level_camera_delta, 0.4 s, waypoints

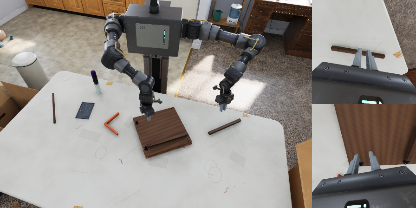R -45 1066 792, 0 100 0, 49 0 -87, 30. L 462 1063 860, 9 98 -18, 92 -1 39, 14. Base. Camera 1166, 1 76 65, 100 -1 0

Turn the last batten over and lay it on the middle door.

R499500500 L507501501499496501500 B500500500
